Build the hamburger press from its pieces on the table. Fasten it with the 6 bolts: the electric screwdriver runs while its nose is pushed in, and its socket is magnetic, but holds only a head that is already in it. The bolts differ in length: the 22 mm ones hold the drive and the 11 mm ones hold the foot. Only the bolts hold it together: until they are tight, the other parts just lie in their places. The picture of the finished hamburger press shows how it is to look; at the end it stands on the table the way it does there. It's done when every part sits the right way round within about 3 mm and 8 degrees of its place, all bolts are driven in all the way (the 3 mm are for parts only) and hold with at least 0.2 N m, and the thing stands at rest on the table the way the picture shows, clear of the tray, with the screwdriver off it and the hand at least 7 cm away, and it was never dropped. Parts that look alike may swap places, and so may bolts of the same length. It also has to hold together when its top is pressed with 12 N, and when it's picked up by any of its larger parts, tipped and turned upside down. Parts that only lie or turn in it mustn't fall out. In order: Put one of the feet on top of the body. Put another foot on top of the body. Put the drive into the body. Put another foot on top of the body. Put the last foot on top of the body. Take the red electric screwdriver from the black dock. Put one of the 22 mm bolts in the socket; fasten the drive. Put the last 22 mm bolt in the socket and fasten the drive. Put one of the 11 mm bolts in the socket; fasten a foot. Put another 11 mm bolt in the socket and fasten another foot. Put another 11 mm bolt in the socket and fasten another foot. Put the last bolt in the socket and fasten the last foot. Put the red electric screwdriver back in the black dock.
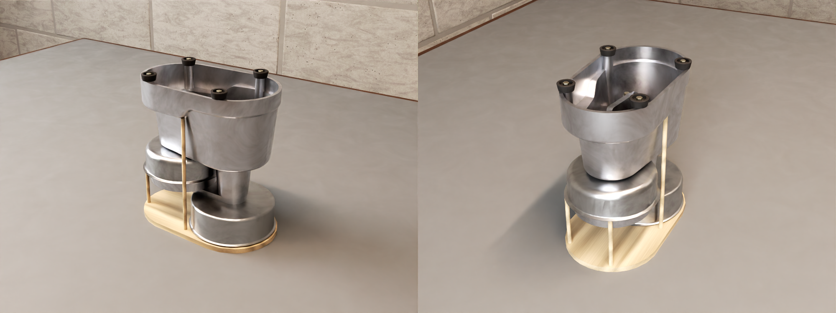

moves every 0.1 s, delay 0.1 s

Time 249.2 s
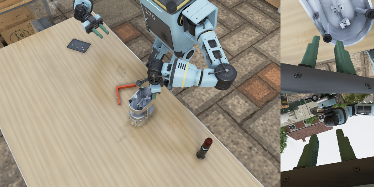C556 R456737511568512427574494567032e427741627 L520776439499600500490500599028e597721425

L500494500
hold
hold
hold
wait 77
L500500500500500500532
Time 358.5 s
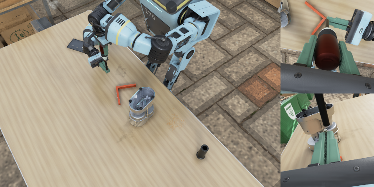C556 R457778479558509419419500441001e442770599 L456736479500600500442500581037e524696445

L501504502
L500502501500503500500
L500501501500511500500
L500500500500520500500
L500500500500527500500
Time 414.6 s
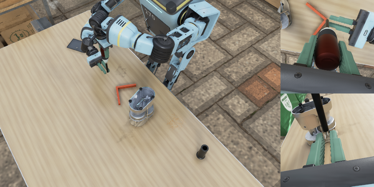C556 R456778479558519421419500441011e438766599 L457739477500600500442500581037e526694443

R493498509
R497499505e498496504
hold
hold
hold
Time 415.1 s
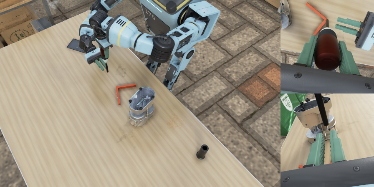C556 R453777483558519421419500441011e437765603 L457739477500600500442500581037e526694443

hold
hold
hold
hold
hold
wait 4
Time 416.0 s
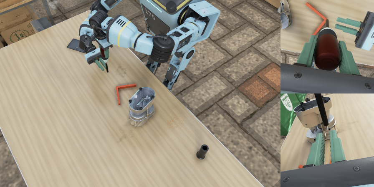C556 R453777483558519421419500441011e437765603 L457739477500600500442500581037e526694443

hold
hold
R500500500
hold
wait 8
L502498499
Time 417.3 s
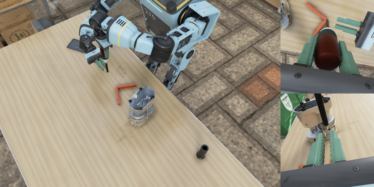C556 R453777483558519421419500441011e437765603 L457739477500600500442500581037e526694443

L509498496
L518498492
L531498485
R500501501501500500503 L541497479
R497503506505501498500 L545497477e544500477
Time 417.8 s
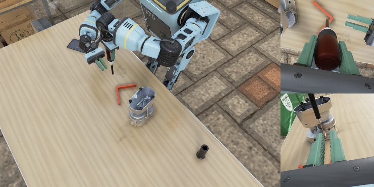C556 R452777484558519421419500441014e437764603 L469738471499600500442500581037e537695435

R492507515511503496494 L546497476
R485514527519505494500 L546497477
R480520537526507492500 L546498477
R477522543530510490500 L546498476e549504489
R476523545531512490500 L543500478
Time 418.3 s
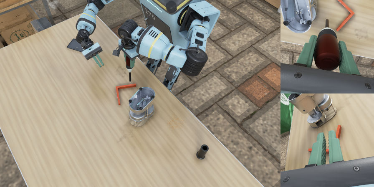C556 R446784497554539425416528454007e432757612 L492738459499600500442500581037e558696427

R476523545531514491500 L531505484
R476523544530516492500 L517510491
R474522545530518494500 L506508496
R474523546529520495500 L501504499
R474522545528522495500 L500501500
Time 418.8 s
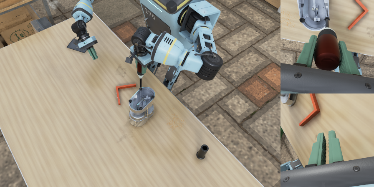C556 R431798525540572444417555512007e427740629 L504741452500600500442500581037e574700424

R475521545527523496500
R475521545526524498500
R475521546524525500500e499486513
R475520546523526502500
R475520547523527503500
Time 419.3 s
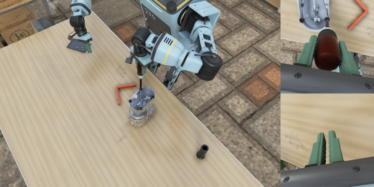C556 R418810550522593469439538570007e427733637 L504742452500600500442500581037e574701424

R475519546521528505500
R475520545519528506500
R478518540516525506500
R481514533513520506500
R487509523509514505500
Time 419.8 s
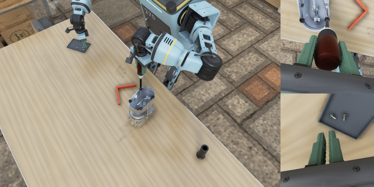C556 R405820573504600495479505598007e428732641 L504741452500600500442500581037e574700424

R492505514505509504500
R496502507503505502500
hold
hold
hold
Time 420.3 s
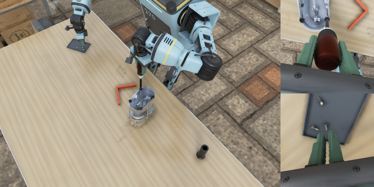C556 R403821577500600501488500599007e429732641 L504741452500600500442500581037e574700424

R500500500
hold
hold
hold
hold
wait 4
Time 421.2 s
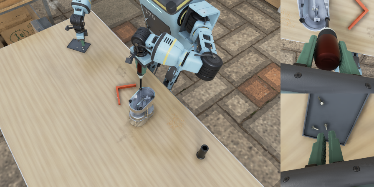C556 R403821577500600500488500599007e429732641 L504741452500600500442500581037e574700424

hold
hold
hold
hold
hold
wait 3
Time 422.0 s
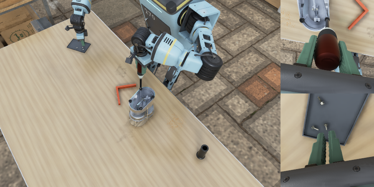C556 R403821577500600500488500599007e429732641 L504741452500600500442500581037e574700424

hold
hold
hold
hold
hold
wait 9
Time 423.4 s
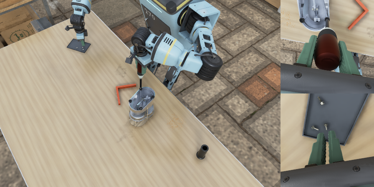C556 R403821577500600500488500599007e429732641 L504741452500600500442500581037e574700424

hold
hold
hold
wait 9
L500501501
L501503501
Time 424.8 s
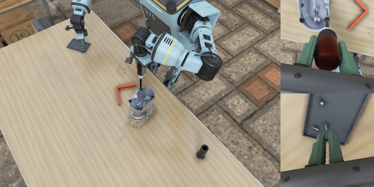C556 R403821577500600500488500599007e429732641 L504741452500600500442500581037e574701424

L501504500
L501503500
L500502500
L499502500
L499502500
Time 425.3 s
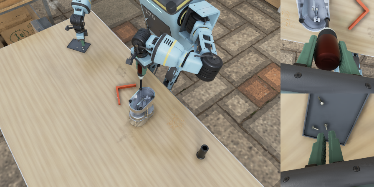C556 R403821577500600500488500599007e429732641 L504744452500600500442500581037e574702423

L500502500e501497501
hold
hold
R501502501500500500500
L500499500
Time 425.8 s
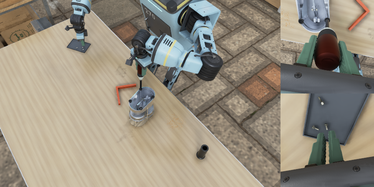C556 R403821577500600500488500599007e429732641 L504745452500600500442500581037e575701424

hold
hold
hold
hold
hold
hold
hold
hold
hold
hold
hold
hold
L500500500
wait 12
L500502500
L500503500
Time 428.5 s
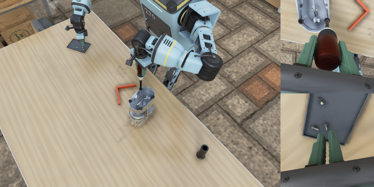C556 R403821577500600500488500599007e429732641 L504745452500600500442500581037e575701424

L500504500
hold
L500503500
L500504500
hold
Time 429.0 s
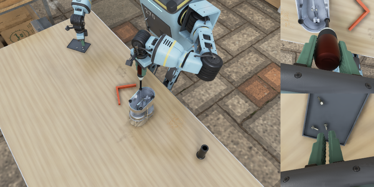C556 R403821577500600500488500599007e429732641 L504746452500600500442500581037e575701424

hold
L500504500
hold
hold
L500504500
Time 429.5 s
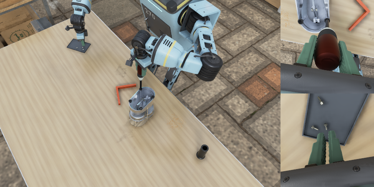C556 R403821577500600500488500599007e429732641 L504746452500600500442500581037e575701424

hold
L500504500
hold
hold
hold
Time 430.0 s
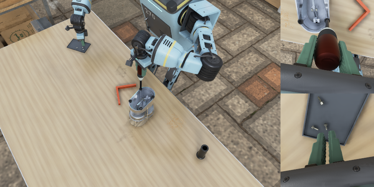C556 R403821577500600500488500599007e429732641 L504746452500600500442500581037e575702424

hold
Le493535497
hold
hold
hold
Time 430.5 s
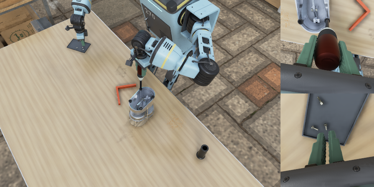C556 R403821577500600500488500599007e429732641 L504746452500600500442500581037e573710423

L500504500
hold
hold
L500504500
hold
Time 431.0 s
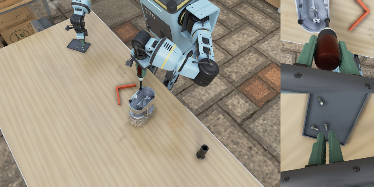C556 R403821577500600500488500599007e429731641 L504746452500600500442500581037e573710423

L500504500
hold
L500505500
hold
hold
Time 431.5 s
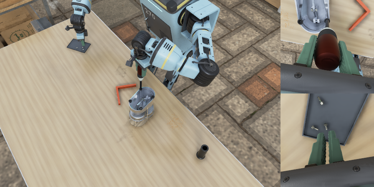C556 R403821577500600500488500599007e429731641 L504747452500600500442500581037e573710423

hold
hold
hold
L500505500
hold
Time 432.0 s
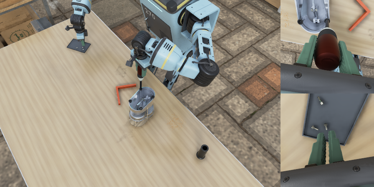C556 R403821577500600500488500599007e429731641 L504747452500600500441500581037e573710423

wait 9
L500505500
hold
hold
hold
hold
hold
hold
hold
Le486549502
hold
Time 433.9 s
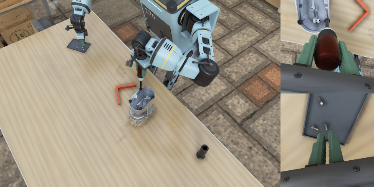C556 R403821577500600500488500599007e429732641 L504747453500600499442501582037e571715423

hold
L500504499
L500501500e502496499
L500498500
L500496500e502492499
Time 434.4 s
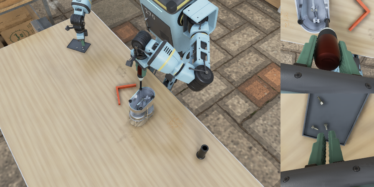C556 R403821577500600500488500599007e429732641 L504746452500600500442500581037e569721423

L500491500e502486499
L500482500e501481499
L500479501e500479500
L500482501e501480500
L500488500e502484500
